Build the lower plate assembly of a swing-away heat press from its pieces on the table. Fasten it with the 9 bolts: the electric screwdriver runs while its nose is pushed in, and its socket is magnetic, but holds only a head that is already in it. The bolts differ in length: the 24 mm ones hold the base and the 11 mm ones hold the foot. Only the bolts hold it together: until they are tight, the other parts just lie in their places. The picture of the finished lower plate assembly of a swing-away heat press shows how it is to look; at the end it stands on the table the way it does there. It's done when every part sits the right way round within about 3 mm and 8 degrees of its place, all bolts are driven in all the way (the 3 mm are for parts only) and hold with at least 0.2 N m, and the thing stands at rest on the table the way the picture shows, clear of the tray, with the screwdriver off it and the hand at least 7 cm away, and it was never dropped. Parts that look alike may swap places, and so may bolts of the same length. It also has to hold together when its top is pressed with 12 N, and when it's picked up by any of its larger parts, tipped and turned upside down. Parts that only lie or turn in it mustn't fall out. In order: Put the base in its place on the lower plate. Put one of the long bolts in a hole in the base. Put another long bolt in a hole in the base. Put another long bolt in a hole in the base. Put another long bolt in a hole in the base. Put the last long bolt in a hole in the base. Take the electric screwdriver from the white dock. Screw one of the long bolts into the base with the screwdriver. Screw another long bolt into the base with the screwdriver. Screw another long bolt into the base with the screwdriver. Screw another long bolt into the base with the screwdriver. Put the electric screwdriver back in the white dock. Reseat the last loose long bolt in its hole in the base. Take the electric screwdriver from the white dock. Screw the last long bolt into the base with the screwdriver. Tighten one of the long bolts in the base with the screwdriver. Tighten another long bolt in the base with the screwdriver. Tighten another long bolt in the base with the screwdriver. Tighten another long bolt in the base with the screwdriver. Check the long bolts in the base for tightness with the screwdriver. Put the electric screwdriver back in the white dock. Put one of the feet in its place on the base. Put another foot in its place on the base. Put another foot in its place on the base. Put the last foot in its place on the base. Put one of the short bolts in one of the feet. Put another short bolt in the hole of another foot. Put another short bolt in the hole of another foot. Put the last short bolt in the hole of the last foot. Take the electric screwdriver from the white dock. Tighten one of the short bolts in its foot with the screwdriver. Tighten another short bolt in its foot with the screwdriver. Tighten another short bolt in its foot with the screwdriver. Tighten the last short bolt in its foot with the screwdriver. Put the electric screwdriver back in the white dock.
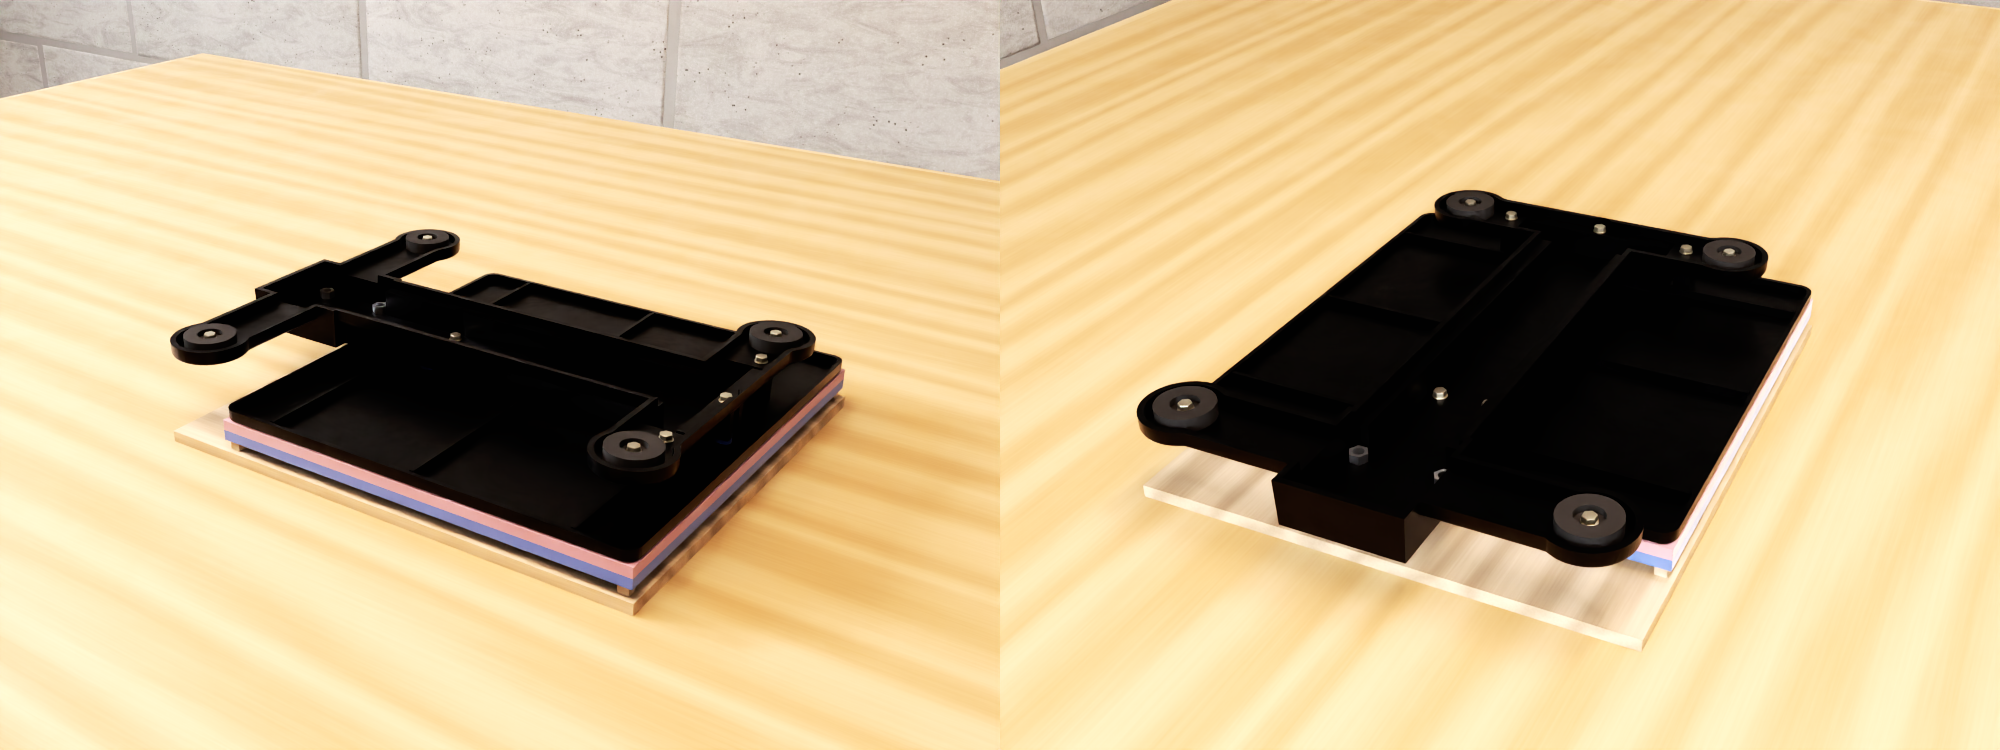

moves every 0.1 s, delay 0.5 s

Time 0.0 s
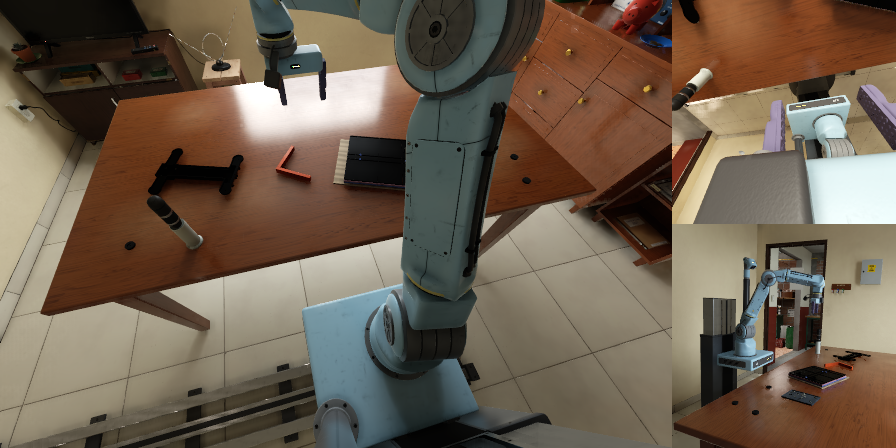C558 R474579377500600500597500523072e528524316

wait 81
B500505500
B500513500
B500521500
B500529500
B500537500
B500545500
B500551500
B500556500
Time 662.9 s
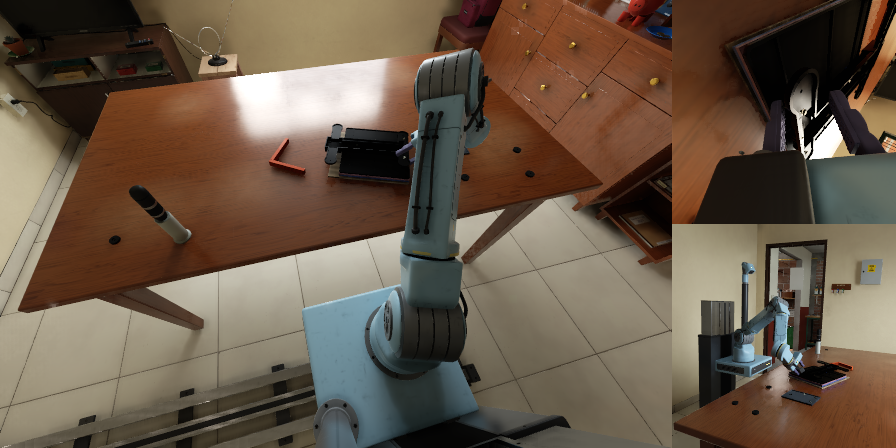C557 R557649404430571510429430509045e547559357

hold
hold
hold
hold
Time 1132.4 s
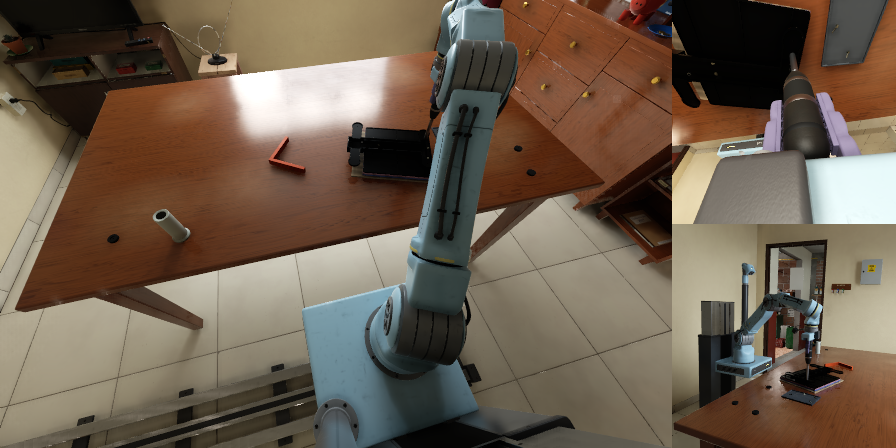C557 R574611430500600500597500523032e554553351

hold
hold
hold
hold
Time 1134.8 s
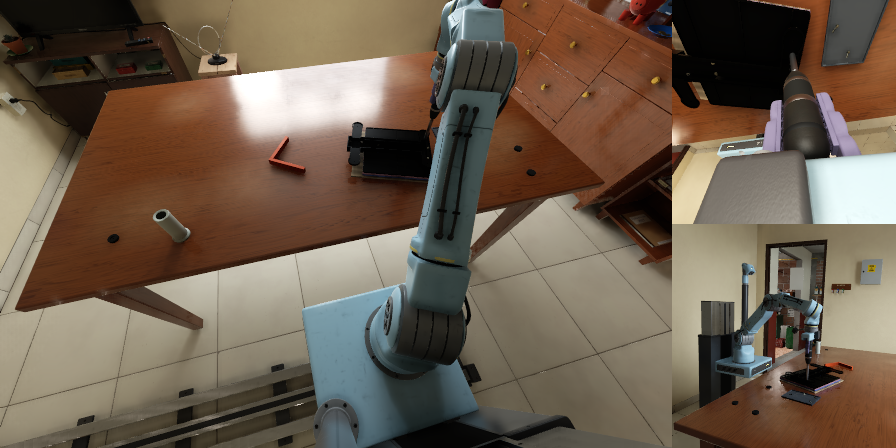C557 R574611430500600500597500523032e554553351

R500503500
R501499500
R501494500
R501488500
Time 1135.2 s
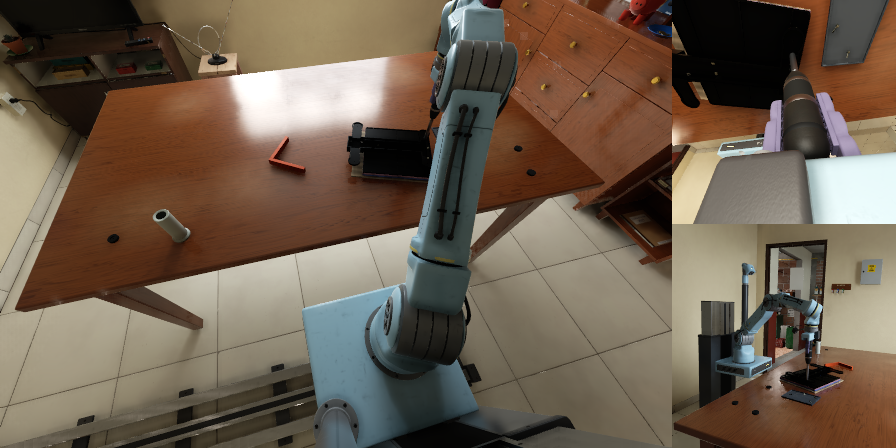C557 R574611430500600500597500523032e554553351

R500484494
R498485480
R496492466
R496495457
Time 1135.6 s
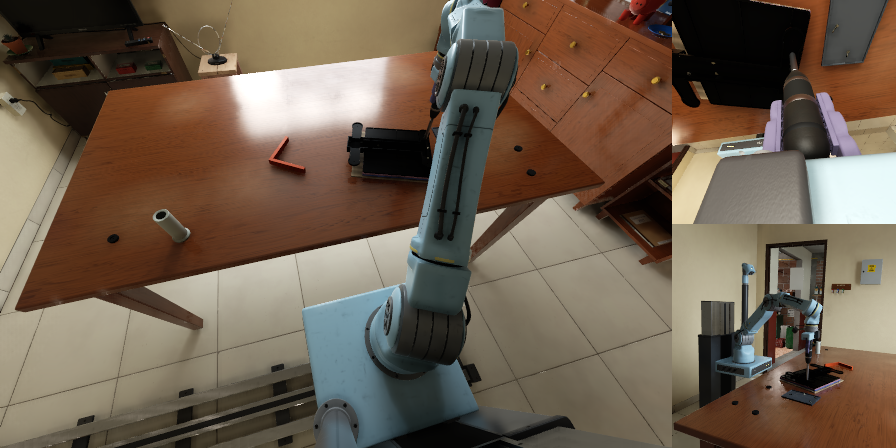C557 R574610429500600500597500523032e554553351

R495498456
R495501462
R496504473
R498506486
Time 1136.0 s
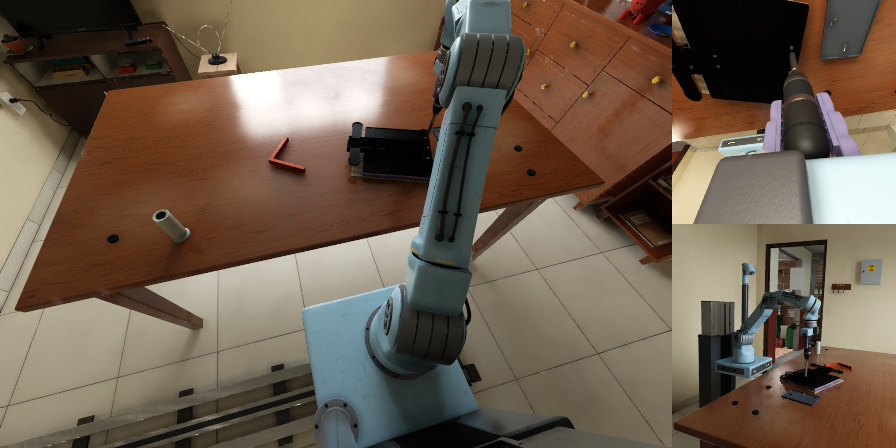C558 R573605422500600500597500523032e552544343

R500507496
R500505500
hold
hold
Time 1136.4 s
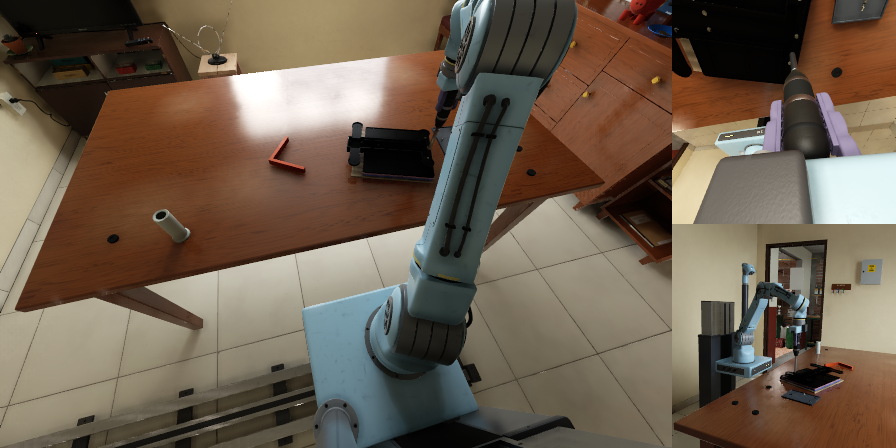C557 R571605406500600500597500523032e550532330

hold
hold
hold
hold
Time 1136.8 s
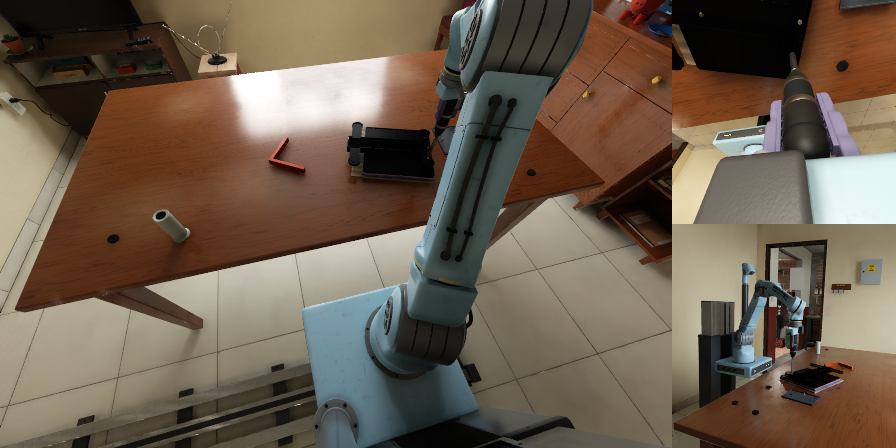C558 R571608405500600500597500523032e550532329

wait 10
R500500500
R500503499
R500505498
R500505499
R500505499
R500506500499500500500
hold
hold
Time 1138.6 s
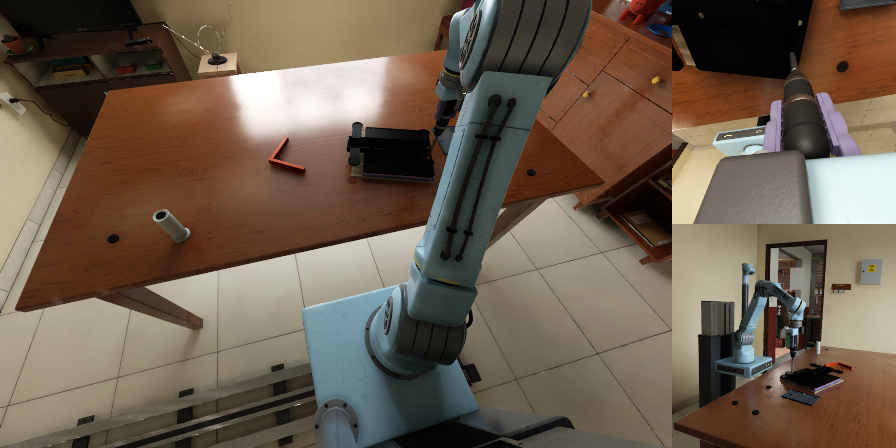C558 R571609404500600500597500523032e550532330

hold
R502505500
hold
hold
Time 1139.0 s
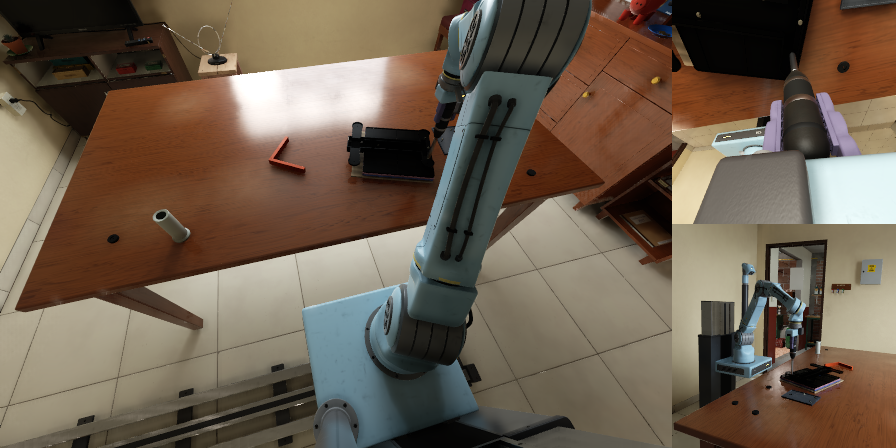C557 R571609404501600500597500523032e550532330

hold
hold
hold
hold
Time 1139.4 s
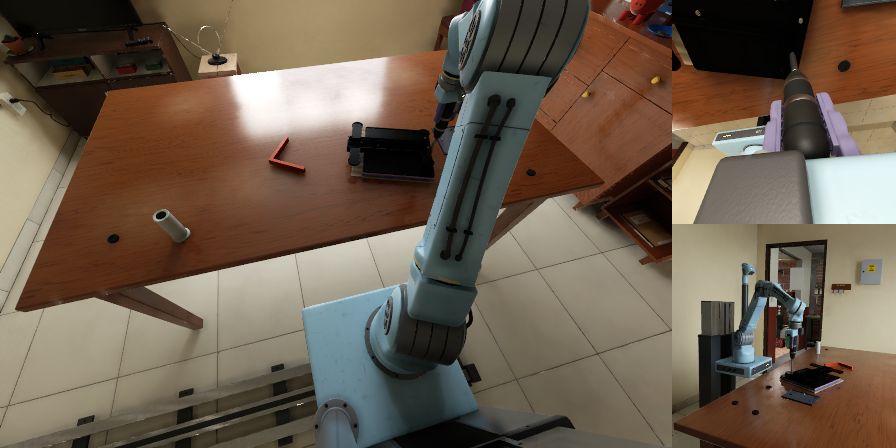C558 R571610405500600500597500523032e550532330

hold
hold
hold
hold
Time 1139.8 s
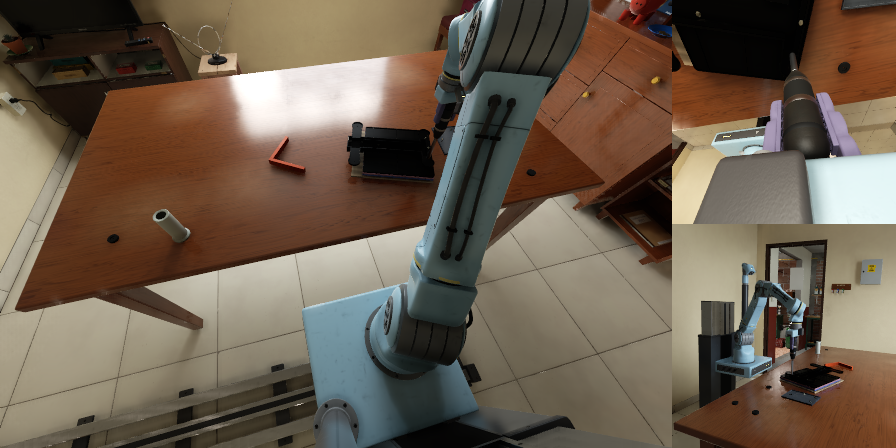C557 R571610405500600500597500523032e550532330

R500502500
R500499499
R500495499
R501490499
R501485500
R500487500
R499493500
R500496500
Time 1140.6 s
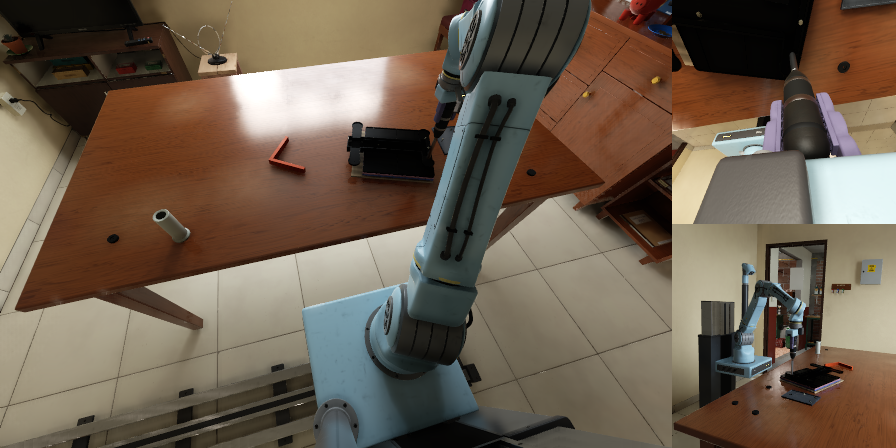C558 R571609404500600500597500523032e550532329

hold
hold
hold
hold
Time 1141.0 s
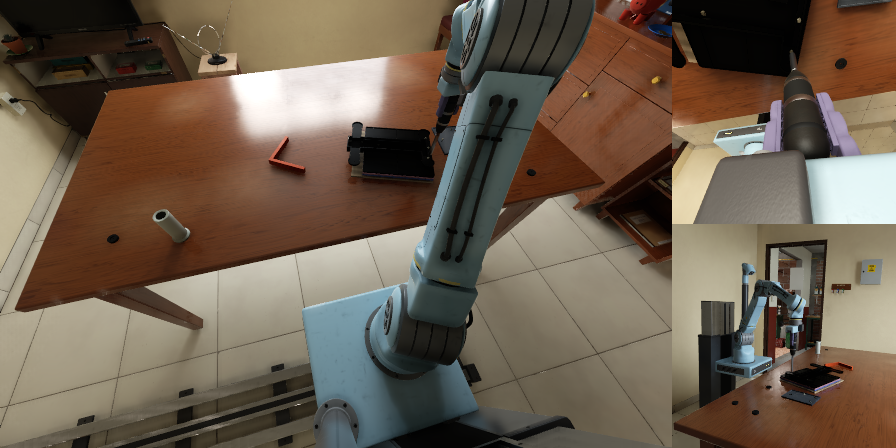C558 R571604404500600500597500523032e550531329

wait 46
R499502500
R499504500
R499506500
R500505500501500500500
R500504500
R501501500
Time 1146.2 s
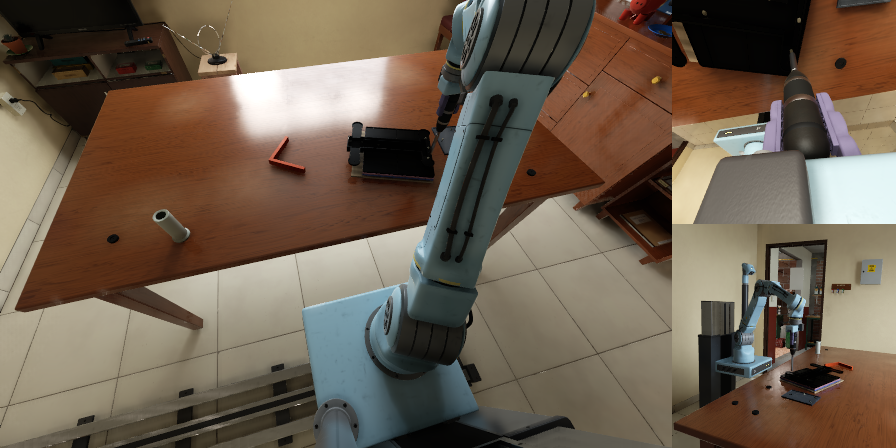C558 R571604404500600500597500523032e550531329

hold
hold
hold
hold
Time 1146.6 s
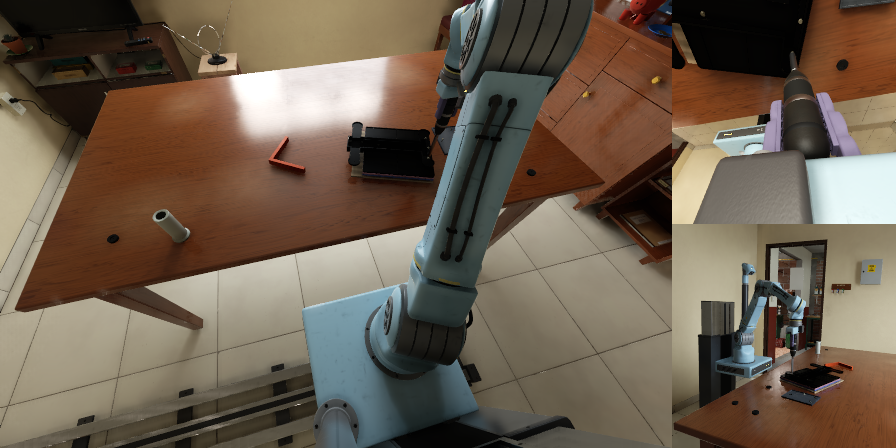C558 R571607404500600500597500523032e550532329

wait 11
R500500500
R500502500
R500504500
R500505500
R500505500
R500506500
R500505500
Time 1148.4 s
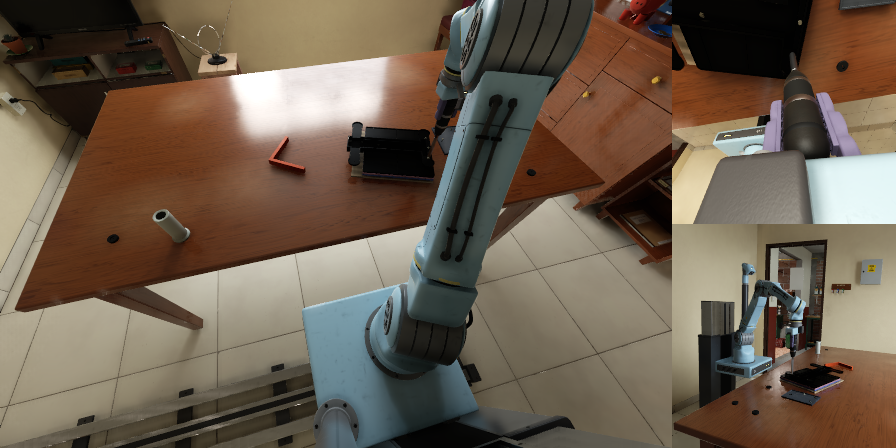C558 R571607405500600500597500523032e550532329

hold
hold
R500504501
R500505500
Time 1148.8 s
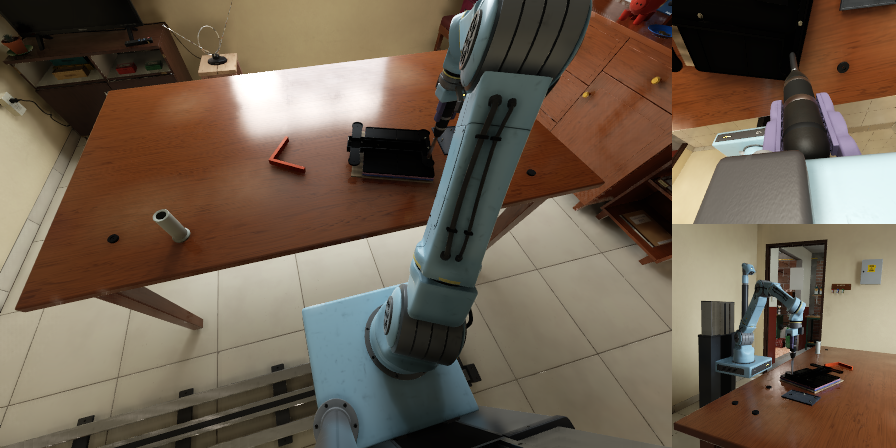C557 R571609405500600500597500523032e550532330

R500503500
R500503501
R500504501
hold
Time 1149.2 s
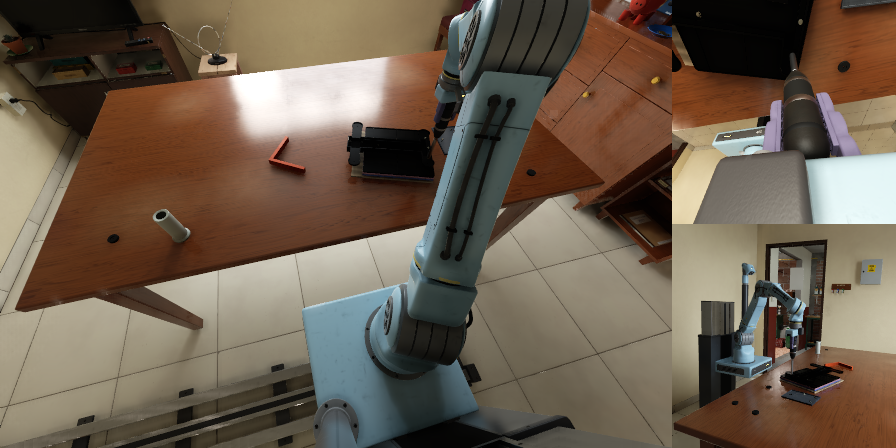C557 R571610404500600500597500523033e550532330

hold
hold
hold
hold
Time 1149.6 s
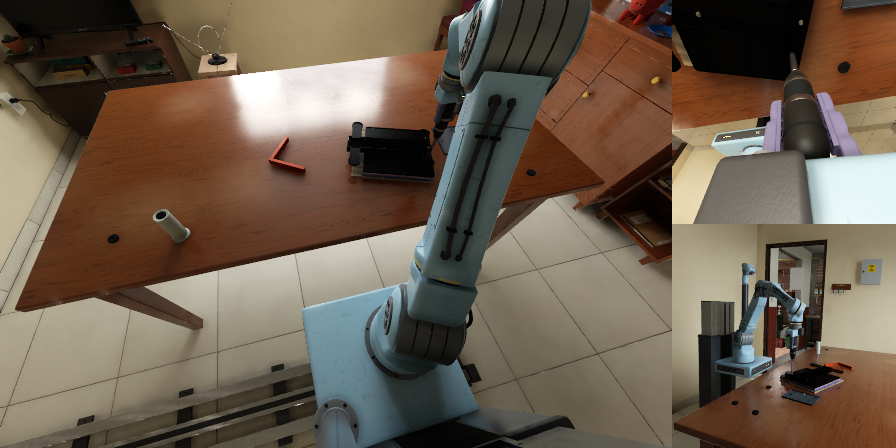C557 R571610405500600500597500523033e550532330

hold
hold
R501500500
R501499500
hold
R500501501
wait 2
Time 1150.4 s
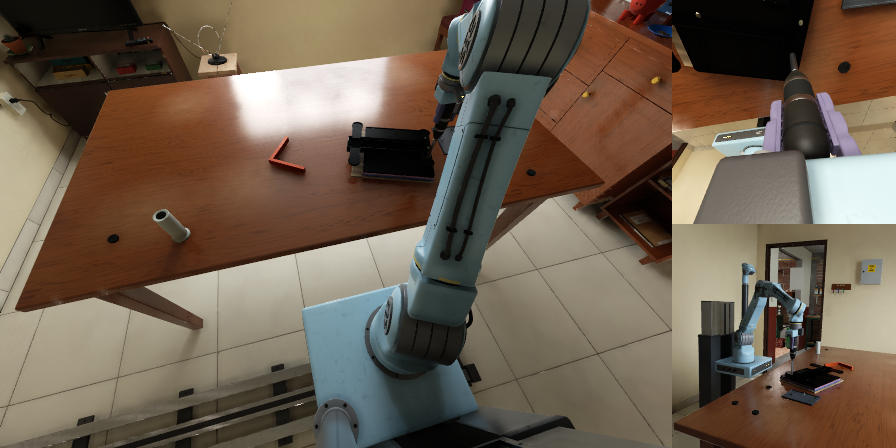C558 R571610404500600500597500523033e550532330

hold
hold
hold
hold
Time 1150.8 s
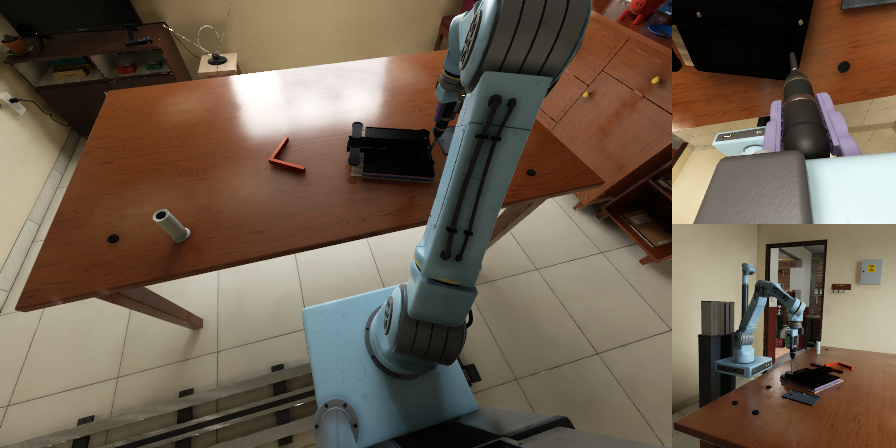C558 R571609404500600500597500523033e550532330

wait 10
R500499500
R500494500
R501488505
R503484516
R506489525
R507496529
R506502524
R502508513500500500500
R500508503
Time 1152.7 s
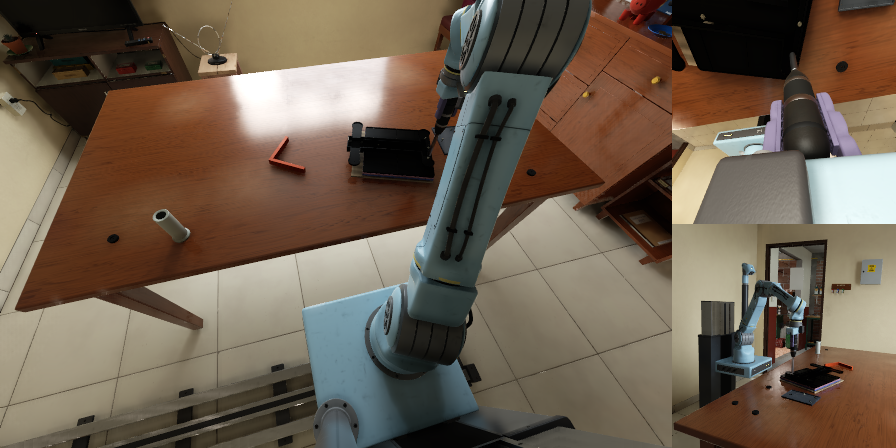C558 R572605409500600500597500523033e550533331

R500504500
R500500500
hold
hold
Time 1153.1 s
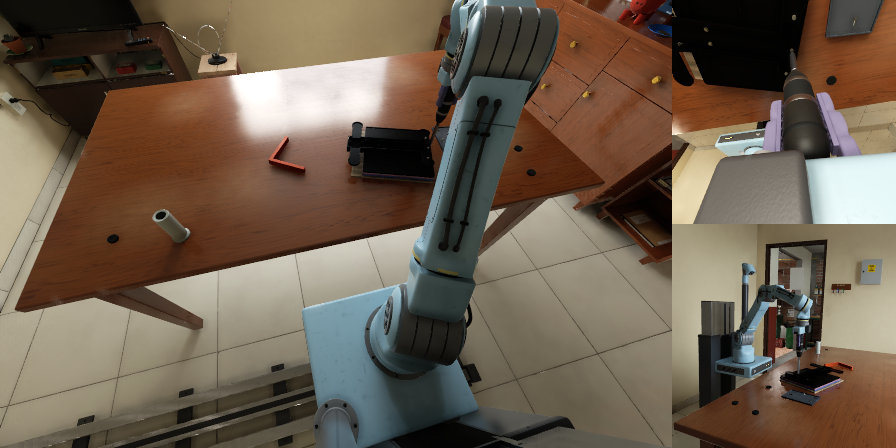C558 R574607417500600500597500523033e552540339

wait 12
R500500500
R500502500
R500504499
R500505499
R500505499
R500506500
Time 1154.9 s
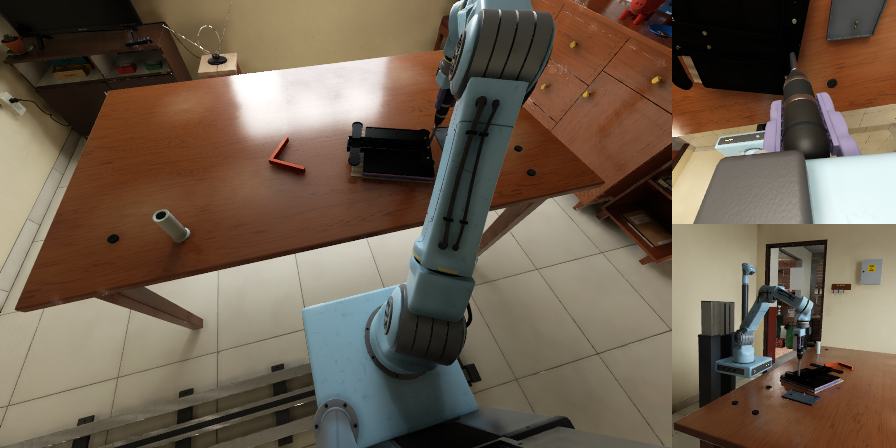C558 R574607417500600500597500523033e552540340

hold
hold
hold
R500504500
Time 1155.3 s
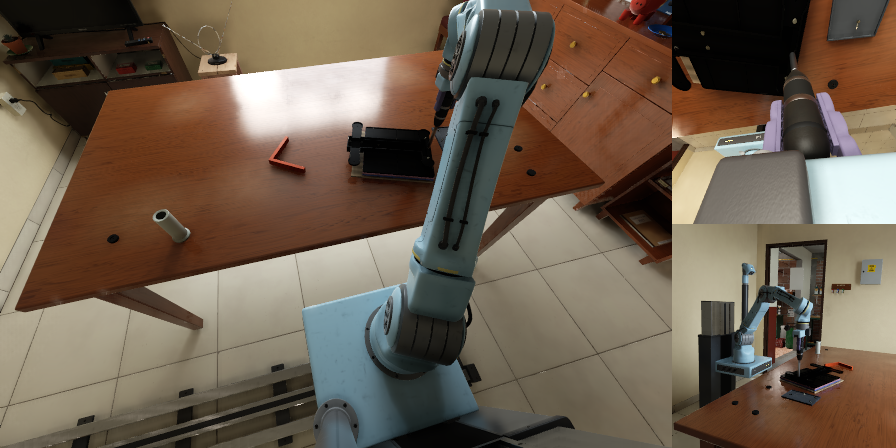C557 R574609417500600500597500523033e552540340

hold
R500504500
R500504500
R500505500
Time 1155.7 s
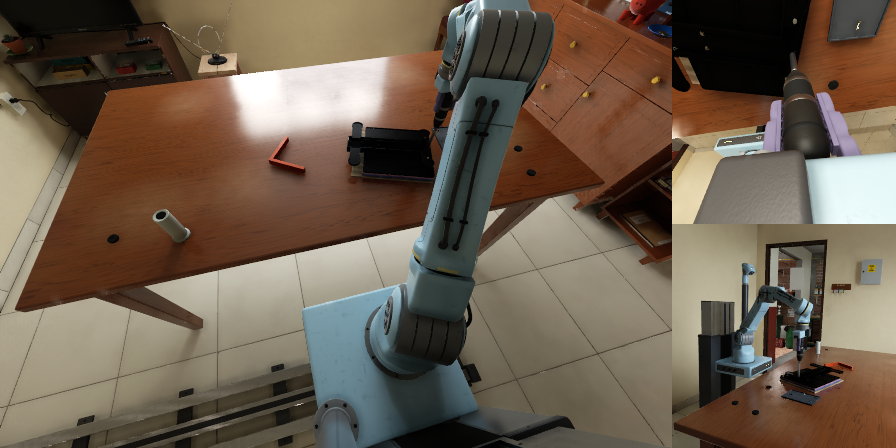C557 R574610417500600500597500523033e552541340

hold
hold
hold
hold
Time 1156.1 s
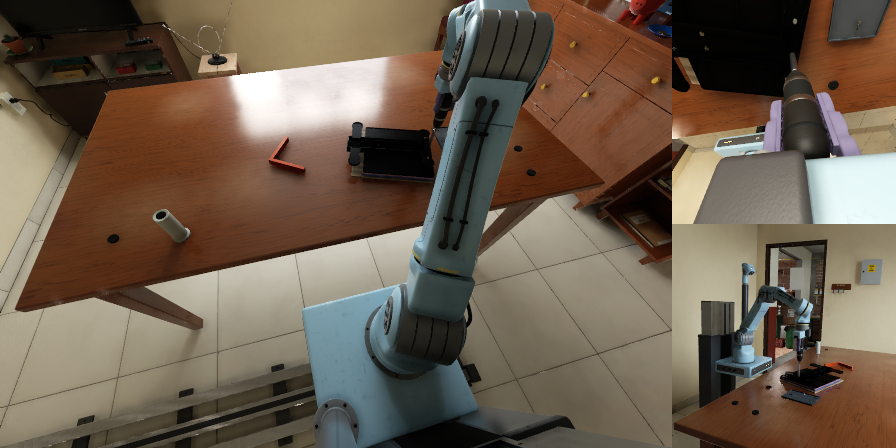C557 R574610417500600500597500523033e552541340

hold
hold
R500503501
R500501501
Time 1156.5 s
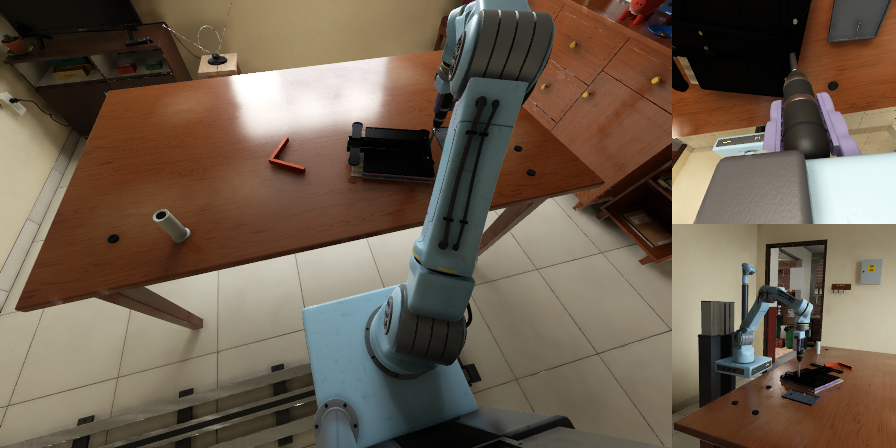C557 R574610417500600500597500523033e552541340

R500500500
hold
hold
hold
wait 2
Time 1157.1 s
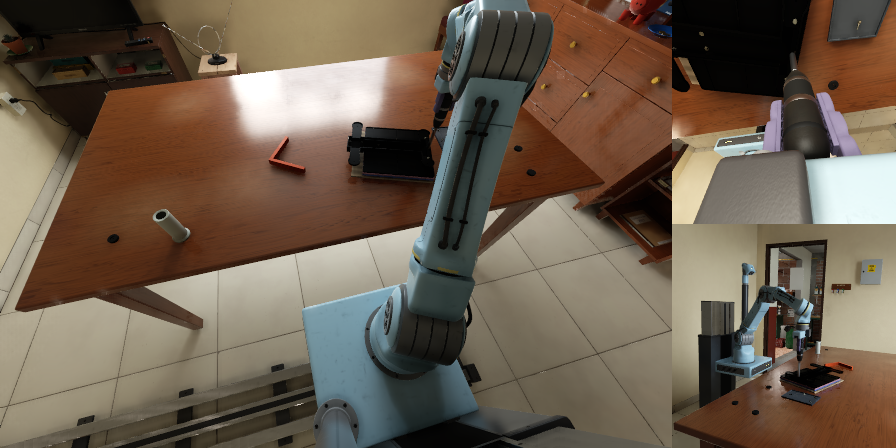C558 R574609417500600500597500523033e552541340

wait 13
R501499500
R501494500
R500489506
R500484517
R500489526
R500497530499500500500
R500503524
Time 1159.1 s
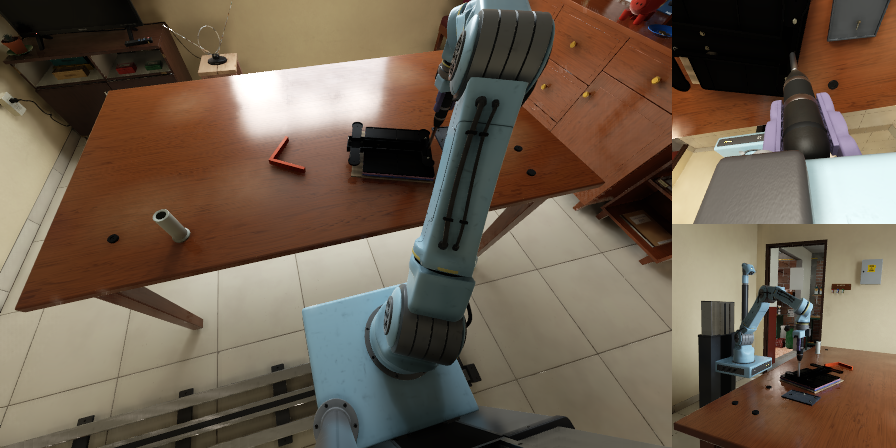C558 R574609417500600500597500523033e552541339

R500508513
R500507503
R500504500
hold
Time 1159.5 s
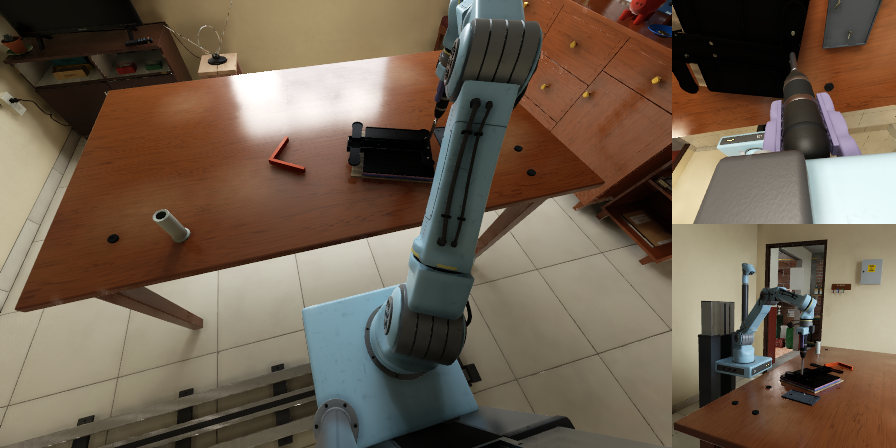C558 R574604426500600499597500523033e553549348

hold
hold
hold
hold
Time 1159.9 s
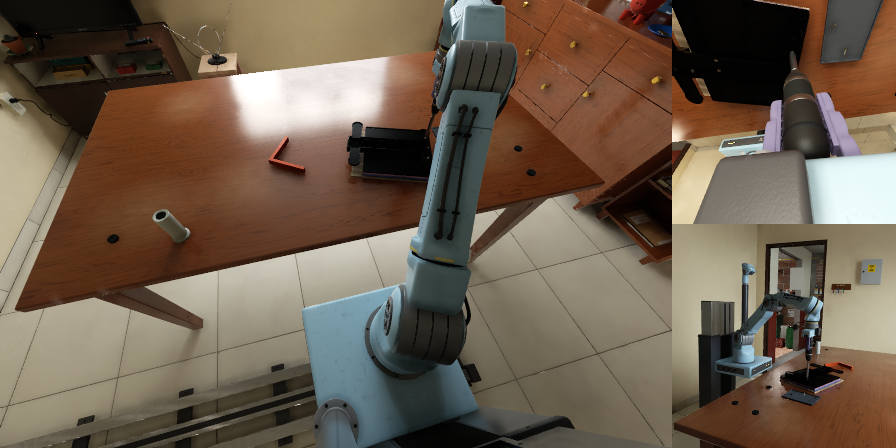C558 R574608430500600499597500523033e554553351

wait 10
R500501500
R500503500
R500505500
R500505500
R500505500
R500506500
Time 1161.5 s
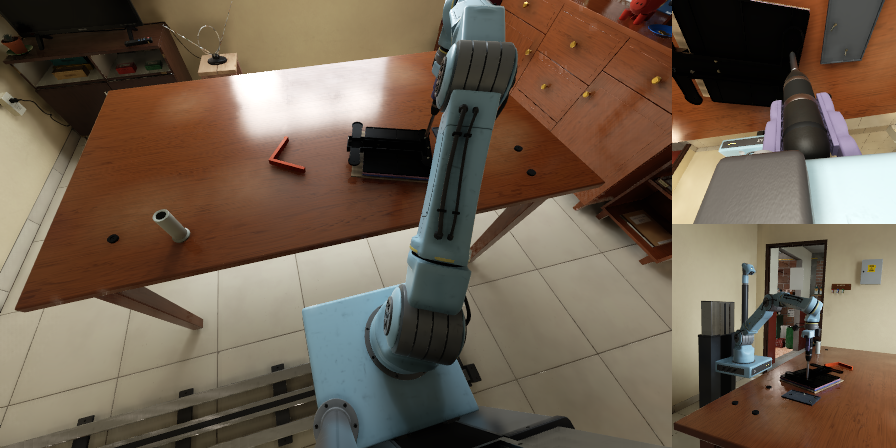C558 R574608430500600499597500523033e554553351

hold
hold
hold
R500505500
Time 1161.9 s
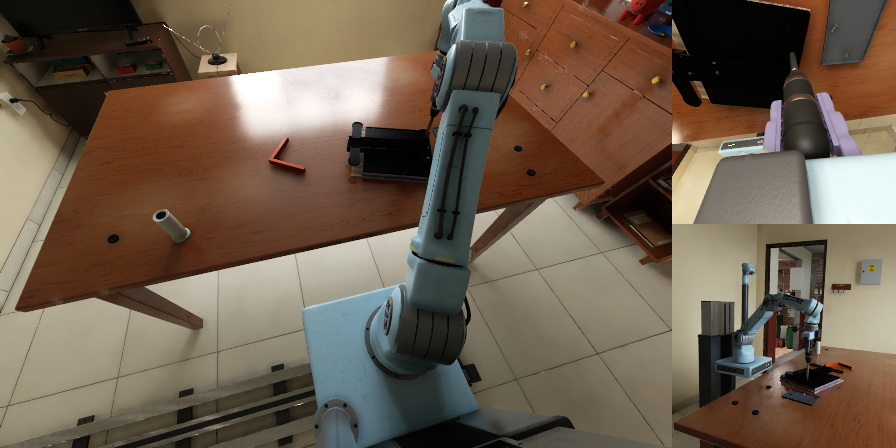C557 R574610430500600499597500523033e554553351

hold
hold
R500505501
hold
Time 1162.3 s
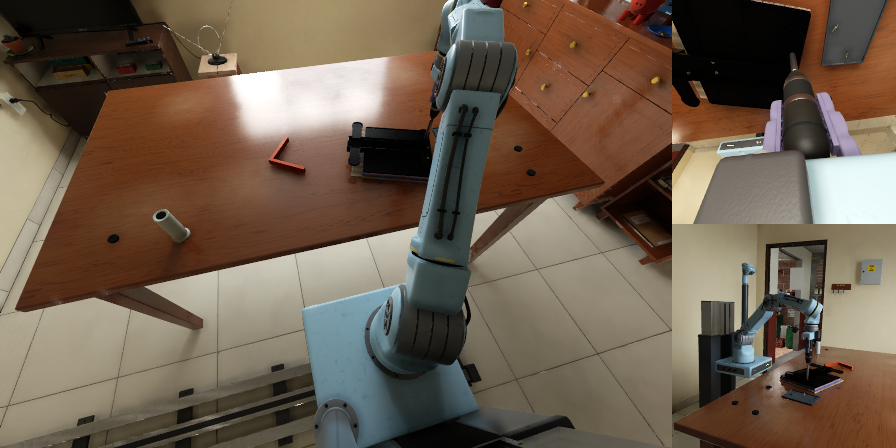C557 R574610430500600499597500523033e554553351

hold
R500505500
hold
hold
hold
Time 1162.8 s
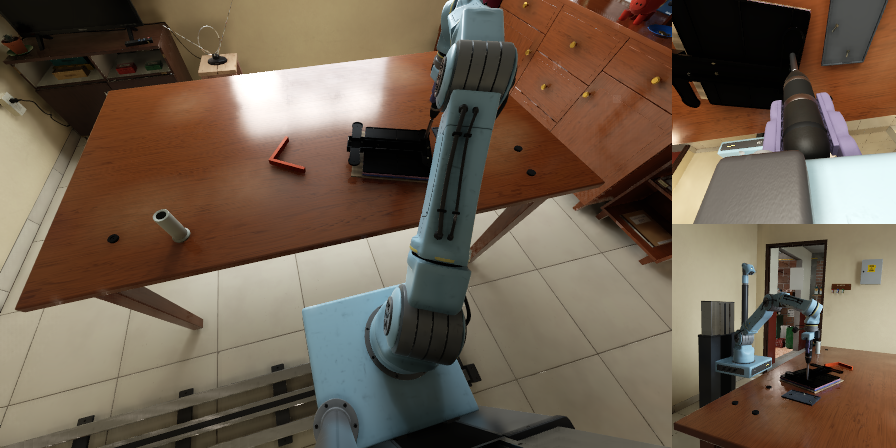C557 R574610430500600499597500523033e554553351

hold
R501502500
R500500501
R500500501
hold
R500502500
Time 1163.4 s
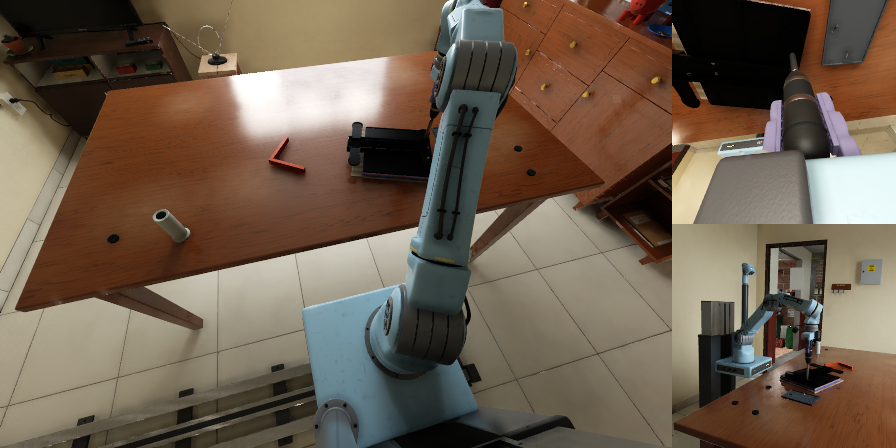C557 R574610430500600500597500523033e553553351

hold
hold
hold
hold
